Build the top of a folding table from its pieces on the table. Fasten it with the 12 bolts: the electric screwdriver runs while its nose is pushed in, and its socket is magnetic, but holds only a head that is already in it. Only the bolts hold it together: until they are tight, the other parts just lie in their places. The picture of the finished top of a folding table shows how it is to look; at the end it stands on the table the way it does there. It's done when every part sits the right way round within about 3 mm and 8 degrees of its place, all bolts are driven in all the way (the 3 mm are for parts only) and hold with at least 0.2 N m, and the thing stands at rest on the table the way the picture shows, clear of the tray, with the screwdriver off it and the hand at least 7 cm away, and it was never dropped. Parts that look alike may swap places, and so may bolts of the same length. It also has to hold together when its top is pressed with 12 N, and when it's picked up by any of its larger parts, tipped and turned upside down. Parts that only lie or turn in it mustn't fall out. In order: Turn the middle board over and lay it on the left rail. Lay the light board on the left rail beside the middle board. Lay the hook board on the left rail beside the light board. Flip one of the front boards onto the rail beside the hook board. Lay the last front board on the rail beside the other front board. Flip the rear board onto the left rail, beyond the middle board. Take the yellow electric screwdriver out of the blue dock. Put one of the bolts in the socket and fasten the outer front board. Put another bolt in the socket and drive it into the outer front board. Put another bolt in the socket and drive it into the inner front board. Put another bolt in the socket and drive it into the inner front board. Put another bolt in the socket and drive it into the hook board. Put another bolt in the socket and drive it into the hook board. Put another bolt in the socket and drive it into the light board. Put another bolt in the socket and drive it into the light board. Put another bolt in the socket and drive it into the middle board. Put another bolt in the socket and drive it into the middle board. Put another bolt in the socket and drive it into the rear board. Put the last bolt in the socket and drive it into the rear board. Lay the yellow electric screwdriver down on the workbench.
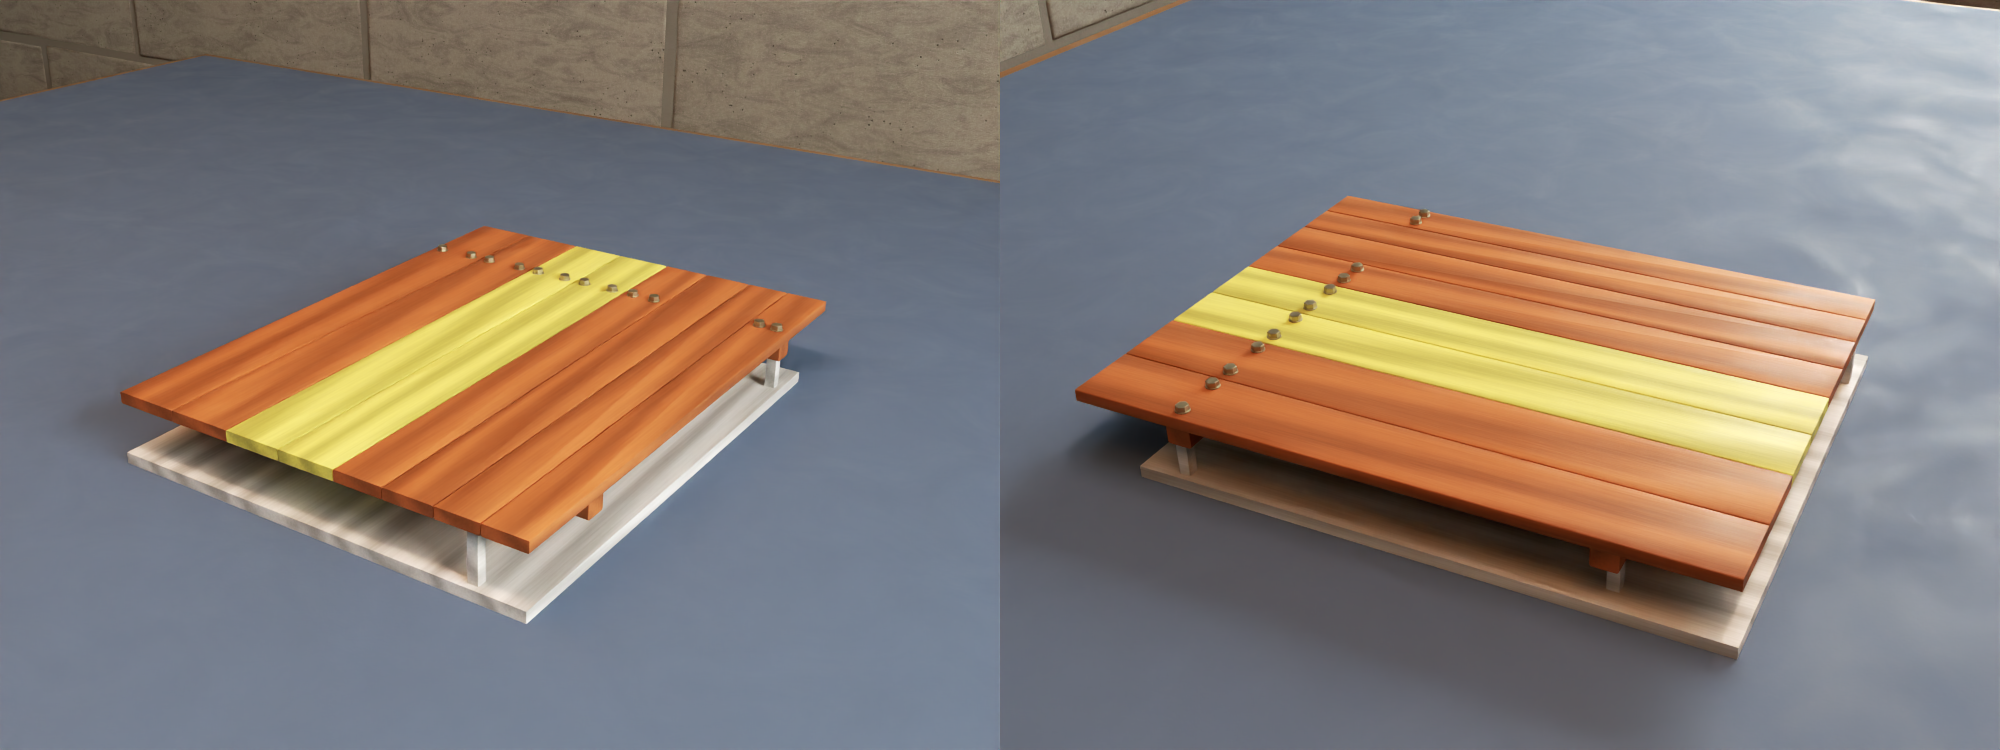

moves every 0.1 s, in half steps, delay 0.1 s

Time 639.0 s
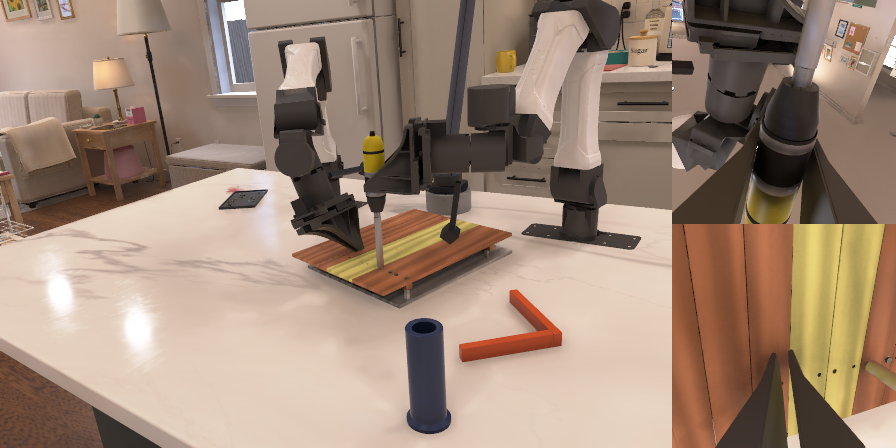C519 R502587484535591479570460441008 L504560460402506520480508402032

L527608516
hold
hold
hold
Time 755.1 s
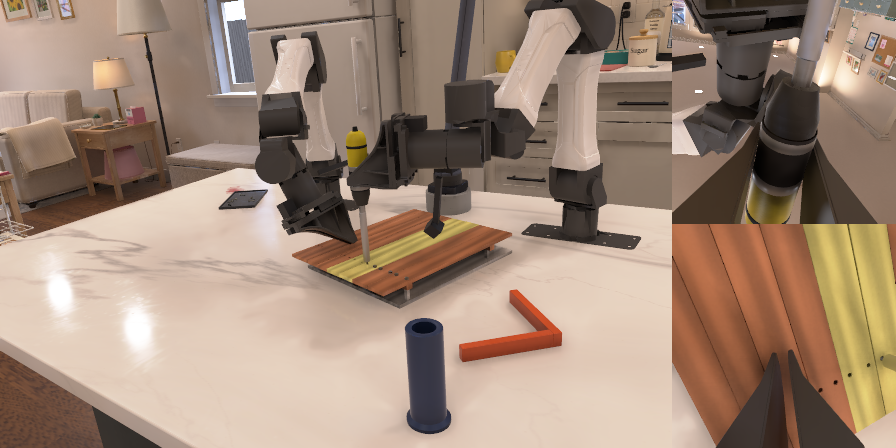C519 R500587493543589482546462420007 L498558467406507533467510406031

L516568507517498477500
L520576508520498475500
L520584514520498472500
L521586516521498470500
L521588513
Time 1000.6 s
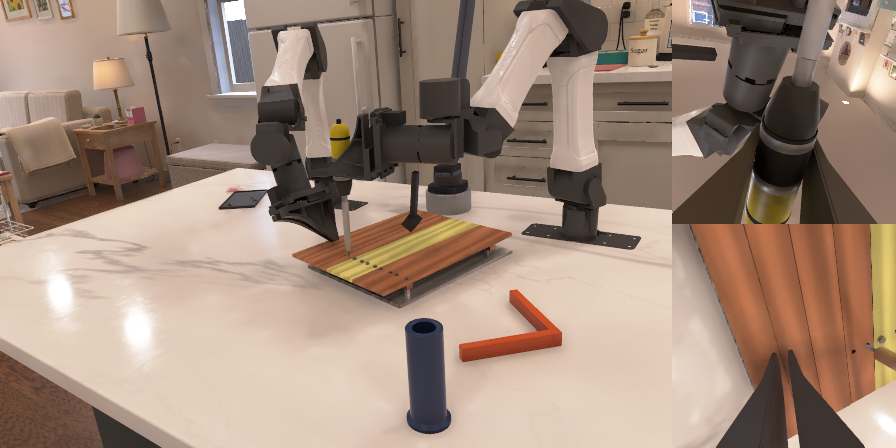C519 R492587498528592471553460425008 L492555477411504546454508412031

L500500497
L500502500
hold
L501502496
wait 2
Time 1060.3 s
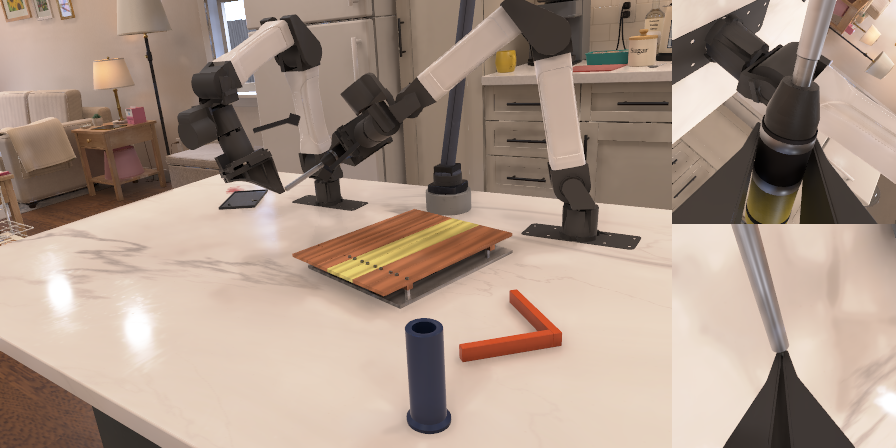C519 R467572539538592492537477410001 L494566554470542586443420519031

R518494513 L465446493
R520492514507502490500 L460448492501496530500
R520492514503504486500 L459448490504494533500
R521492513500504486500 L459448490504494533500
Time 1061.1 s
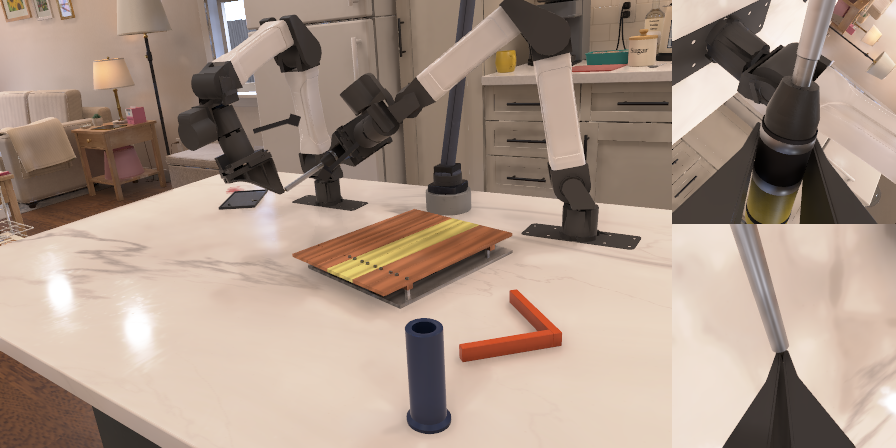C519 R467573539538592492536477409002 L494566554470541586443420518031

R496500493493502501500 L492450514507506518500
R492502489494500503500 L494450514509508517500
R489502486493502504500 L494450514
R489502486 L496450516509508517500
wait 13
R490502487494500503500 L494450514
R493502490494500503514 L493452513507506518500
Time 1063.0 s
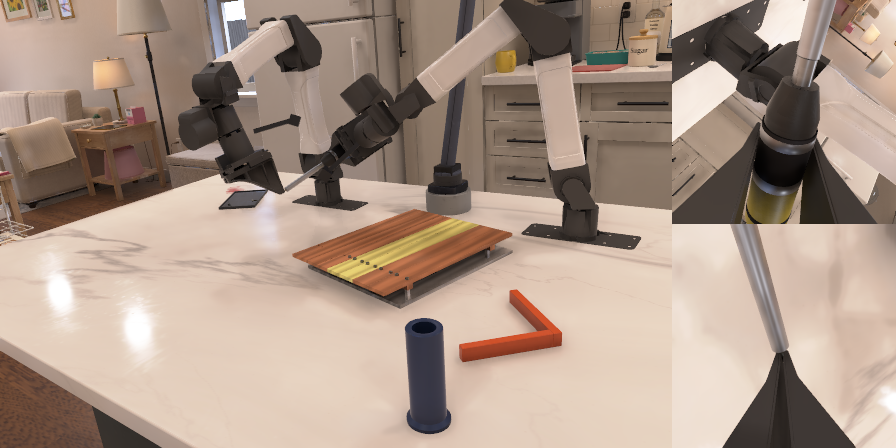C519 R467573539537592491536477409002 L494566555471540587443420518031

R493502490 L493452516
R493502490494502503500 L492452511
hold
hold
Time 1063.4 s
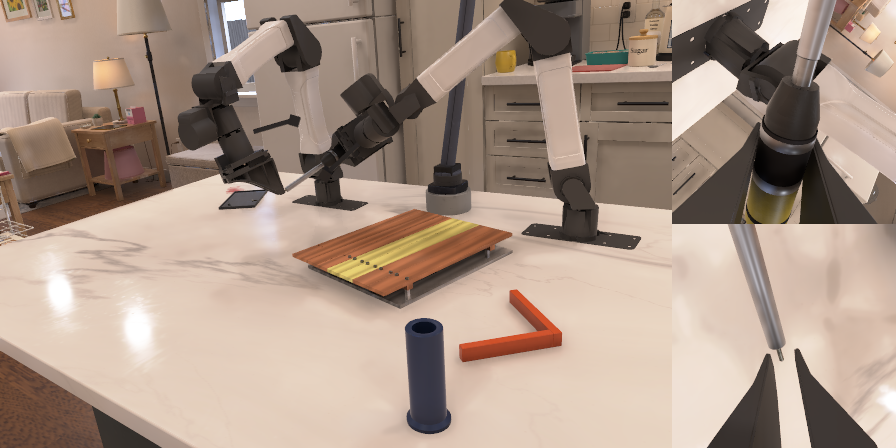C519 R467573539537592491536477409016 L494566555471540587443420517031

hold
hold
hold
hold
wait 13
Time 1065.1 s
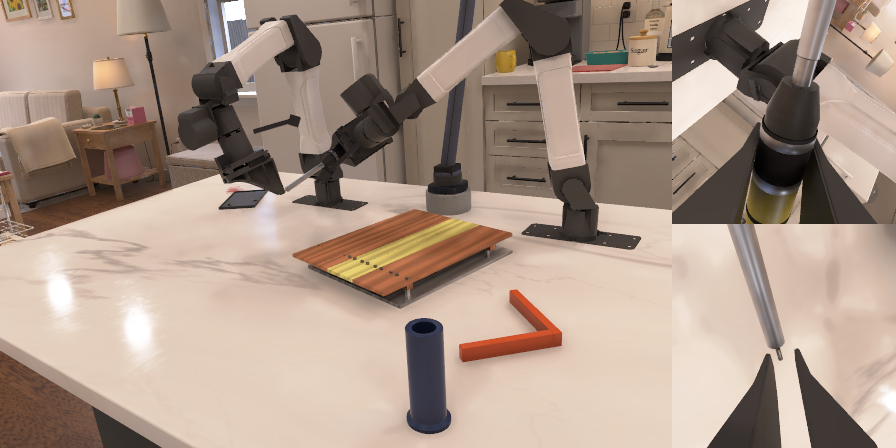C519 R467573539537592491536477410016 L495566555471540587443420518031

hold
hold
hold
hold
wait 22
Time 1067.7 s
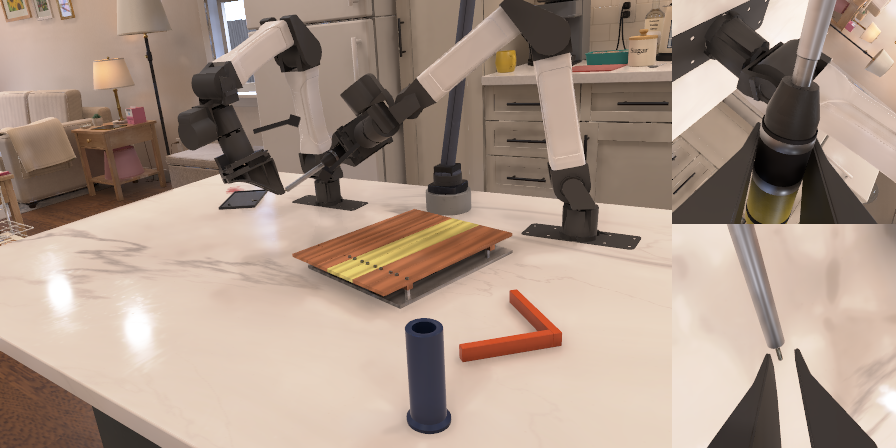C519 R467573539537592491536477410016 L495566555471540587443420518031

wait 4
R496500493
R493500493 L492450511
R492498492 L493450513
R489496489496500501500 L494450514
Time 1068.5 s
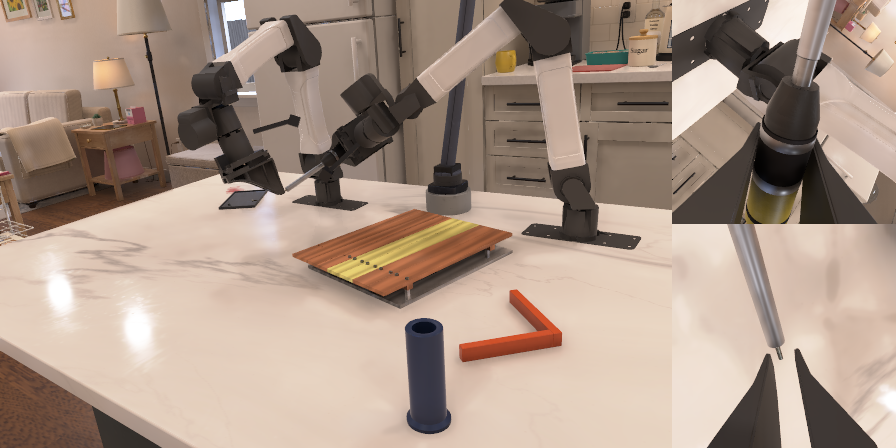C519 R466573539537592491535477409016 L495566555471540587443420518031

R486496489497500500500 L497450511506504517500
R487496493500500500500 L499448504507500516500
R490494496501500499500 L500446494511494514500
R492492497 L500446480516488510500
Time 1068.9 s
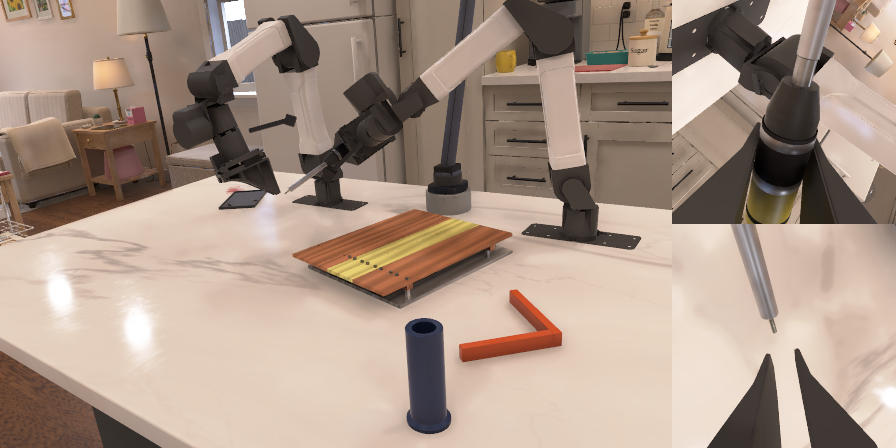C519 R464572538537593490536476410016 L496566555470539587441421515031

R493494499 L494444458518480504500
R494498500 L487442434521472499500
L483440421525466497500
L477438410531462494500
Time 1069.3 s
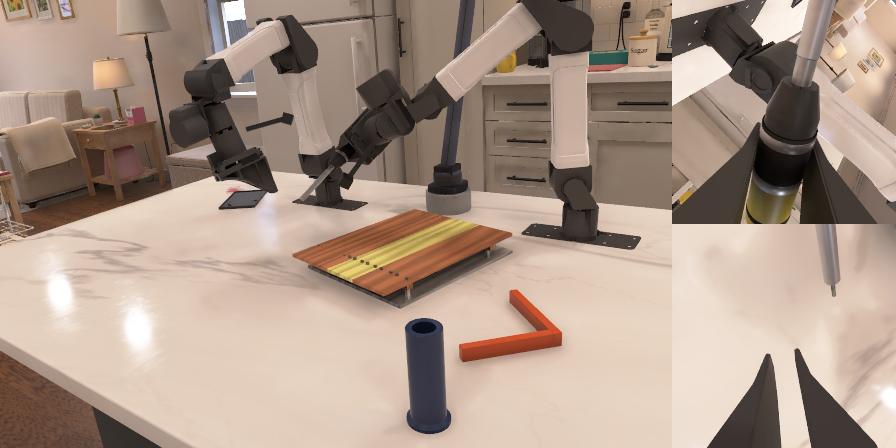C519 R463571537537592490536476410016 L497564544459534585431428496031

R501500499 L472436404534462491500
R504502490 L467434400535462493500
R510508479500502500495 L469432398537462494500
R518514462497504503500 L470432397535464496500
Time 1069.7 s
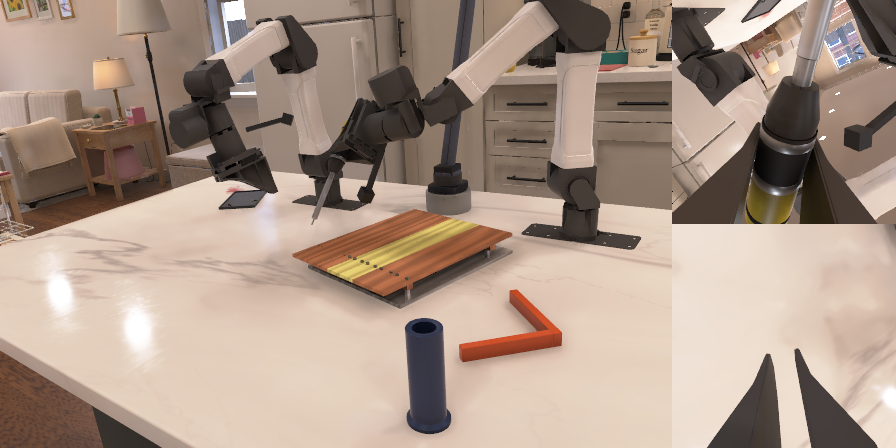C519 R464572536537592490535477409016 L493560525440524576426447459031

R527518445494504503500 L470428394535466496500
R538522431493506501500 L472424393535468499500
R549524422492508500500 L472422390538468501500
R559524418490508499500 L479428391537470503500
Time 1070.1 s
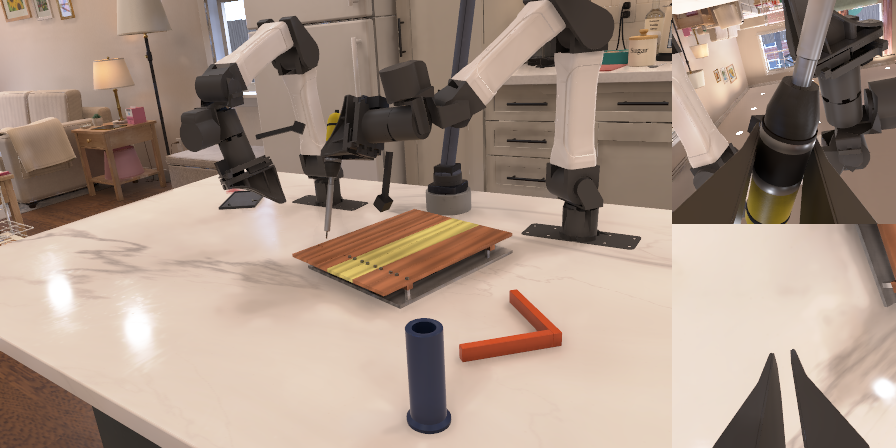C519 R469575525534593485533473409011 L489555504424516564435474429031

R568524418492508497503 L487436397534474503500
R573522424490506496500 L496446411527478504500
R576520432492506494497 L500454429521482507500
R572520445493506493500 L503464449514488508500
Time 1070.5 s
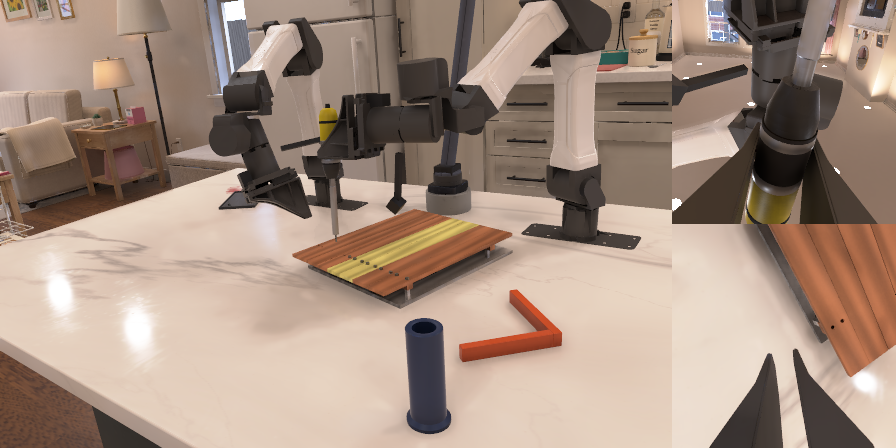C519 R482579509535591477528466410014 L488550485414508550450501413031

R564524453494504494500 L503474466507494510500
R549528467496502496500 L501482482
R534530477499502496500 L497482492496500513500
R518532490501502499500 L496478496
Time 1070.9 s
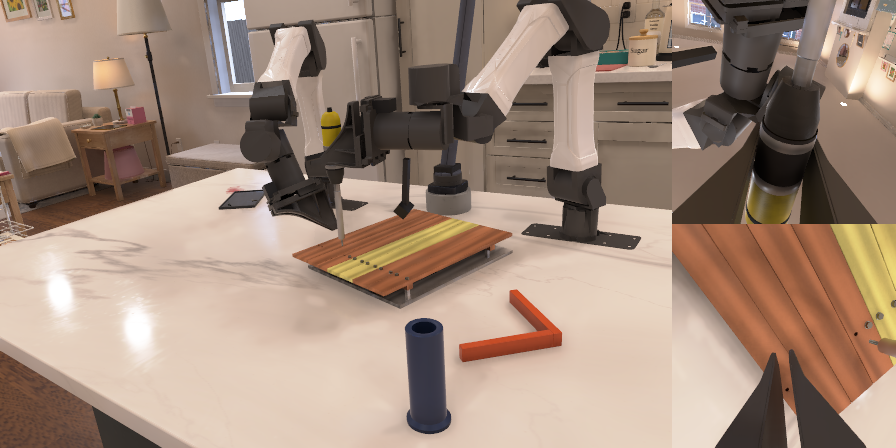C519 R493583500537589472525462411008 L489551479411505546455509411031

R507532499504502501500
R500532506506500503500
R497530508507500504500
R496536513508500506500
R496542516511500506500
R497544517
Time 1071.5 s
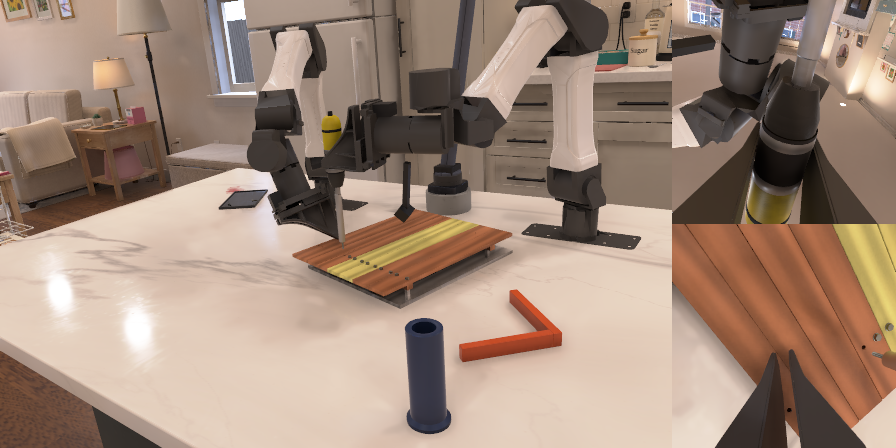C519 R495587500536589473525463410008 L489552479411505546455509411031

R497546517513500507500
hold
hold
hold
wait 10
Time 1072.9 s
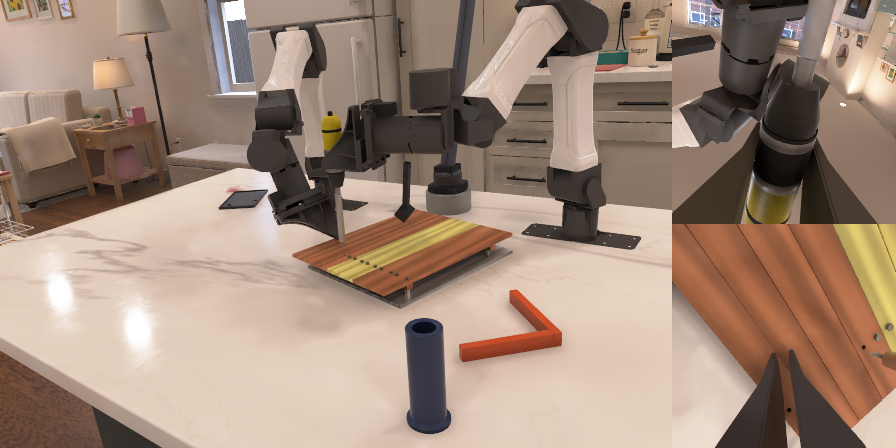C519 R495587500536589473525463410008 L489552479411505546455509411031

hold
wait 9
L496468496
L496472496
L496478496
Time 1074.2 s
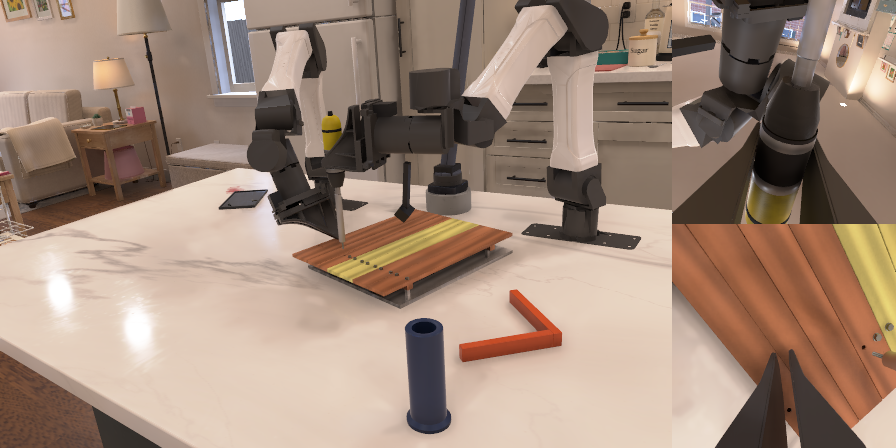C519 R495587500536589473525463410008 L489552479411505546455509411031

L496482496
L497480494
L497474494
L496470496
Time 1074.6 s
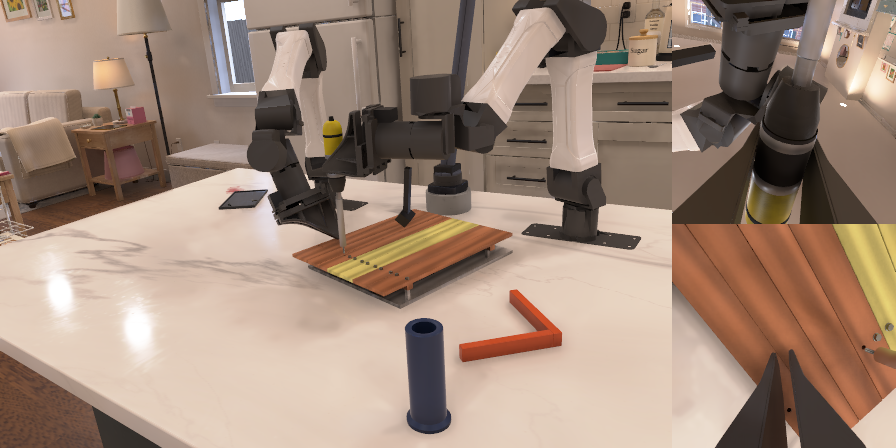C519 R495587500536589473525463410008 L489555479411505546455509411031

hold
hold
hold
hold
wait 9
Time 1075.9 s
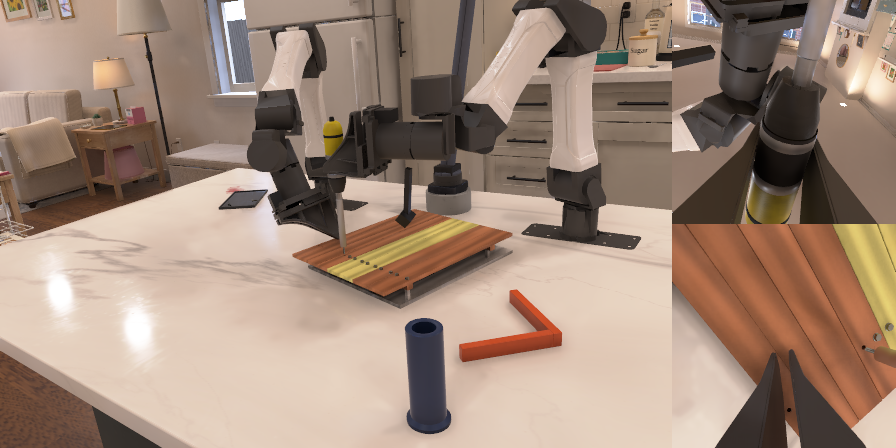C519 R495587500536589473525463410008 L489555479411505546455509411031

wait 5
L494470497
hold
L496472496
L496474496
L496476493
L494478497494502511500
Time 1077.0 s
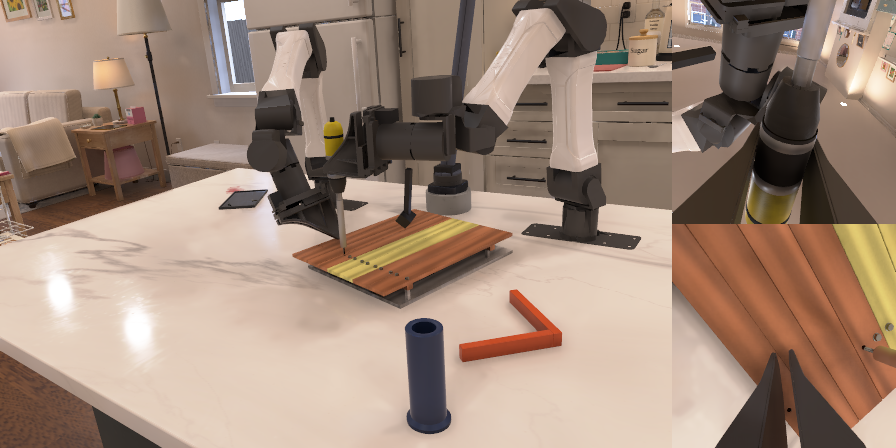C519 R495587500536589473525463410008 L490555479411505546455509411031

L497486497496500507500
L497496497497500503500
L499498499
L499492499499500504500
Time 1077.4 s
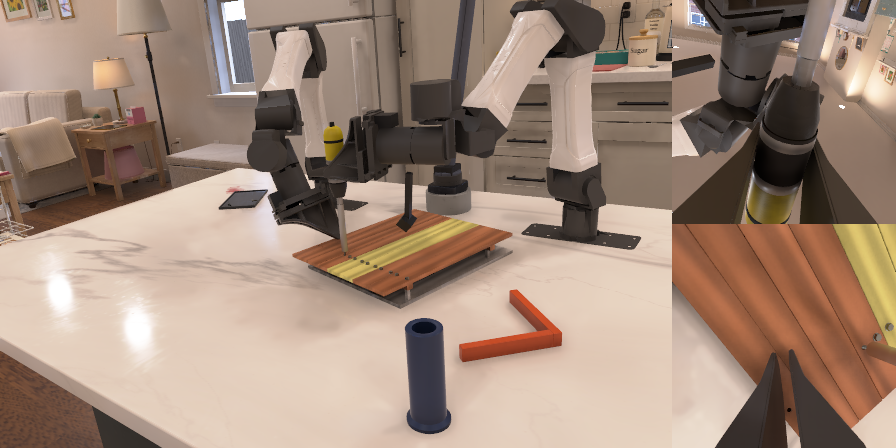C519 R495587500536589473525463410008 L490557479411506546455510411031

L499490499
hold
hold
hold
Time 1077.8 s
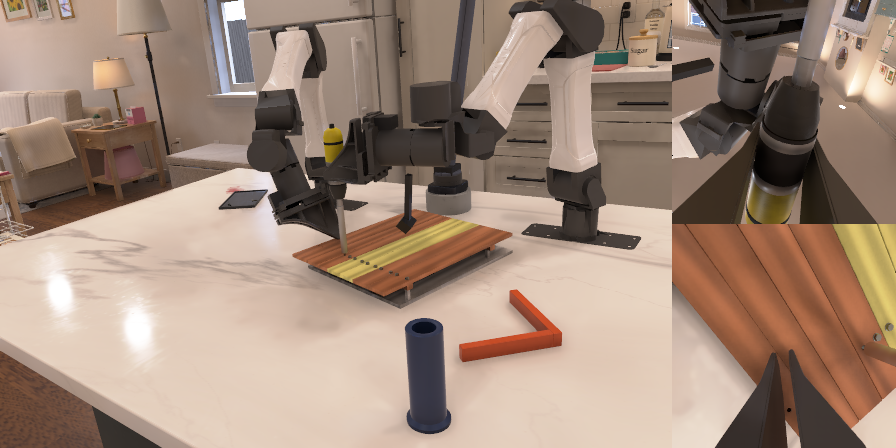C519 R495587500536589473525463410008 L489557479411506546455510411031

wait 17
L500496500501500501500
L503506500501500499500
L504516499503500494500
L506528503506500492500
L508538503507500487500
L513550504510500484500
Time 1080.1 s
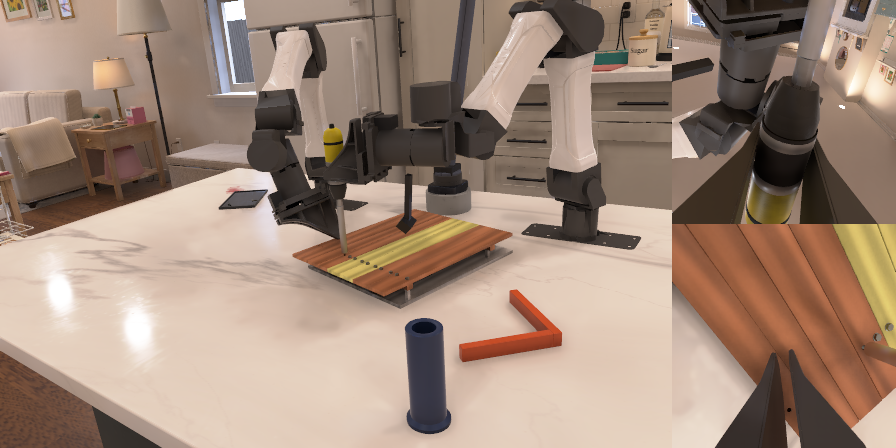C519 R495587500536589473525463410008 L489558479411506546455510411031

L513560507511498480500
L514572508514498475500
L518580507516498470500
L523590506518498467500
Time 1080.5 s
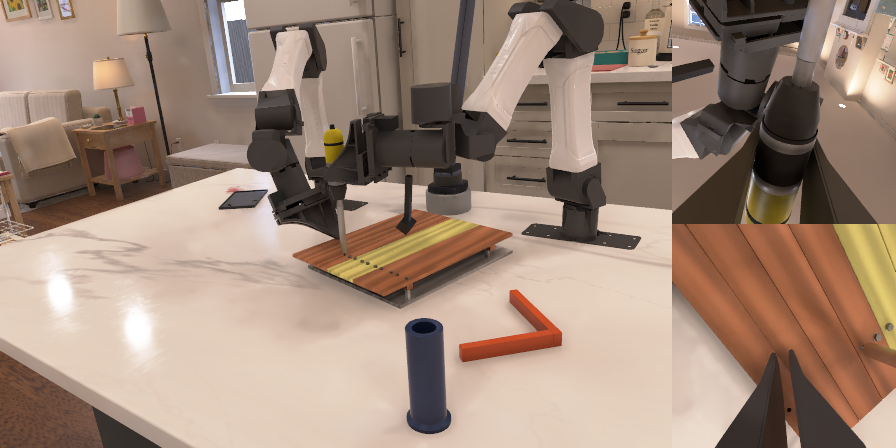C519 R495587500536589473525463410008 L489558479411506546455510411031

L524592507
L523592511518498467500
L523592511
hold
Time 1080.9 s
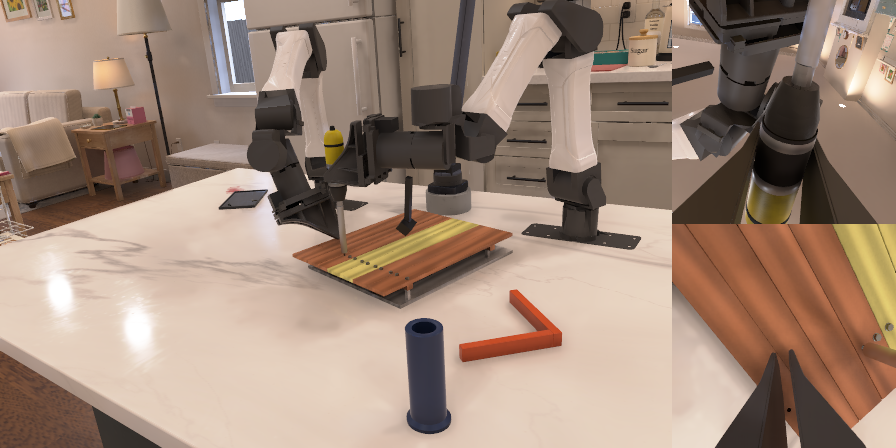C519 R495587500536589473525463410008 L489559479411506546455510411031

L524594507
hold
L523594511518498465500
hold
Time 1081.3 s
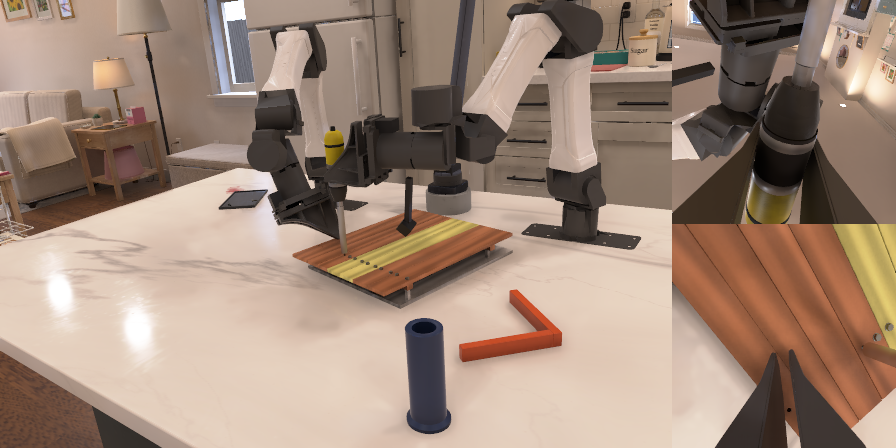C519 R495587500536589473525463410008 L490559479411506546455510411031

hold
hold
hold
hold
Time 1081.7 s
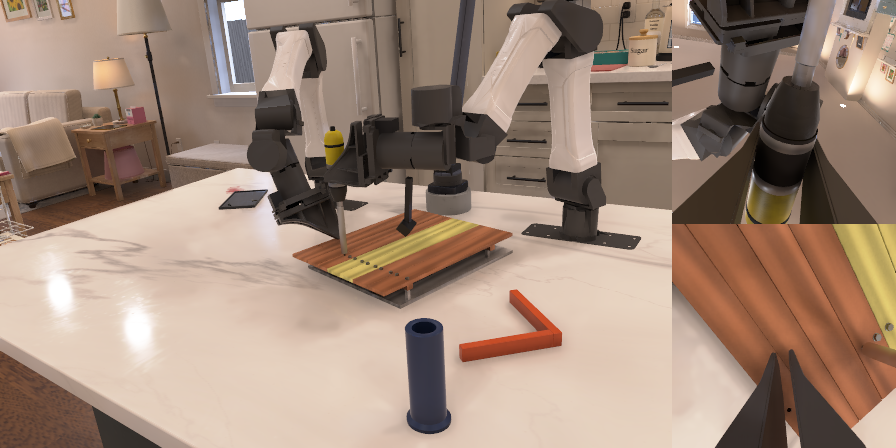C519 R495587500536589473525463410008 L490559479411506546455510411031

hold
L523596511
hold
hold
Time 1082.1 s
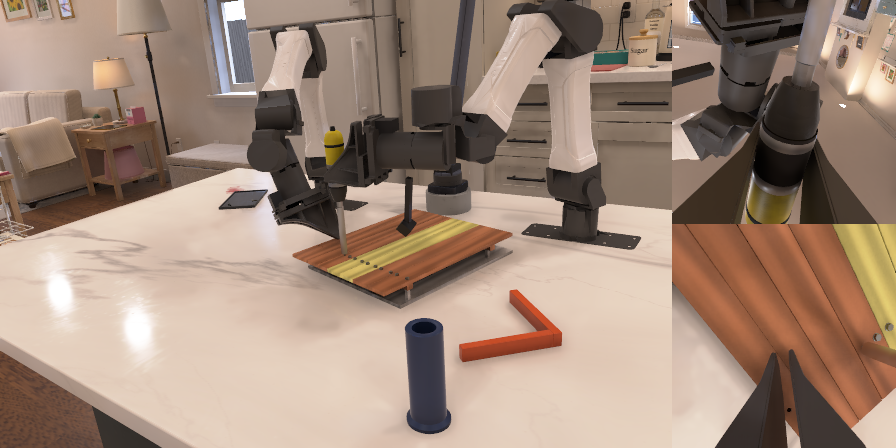C519 R495587500536589473525463410008 L489559479411506546455510411031

L524594507
hold
L523596511
hold
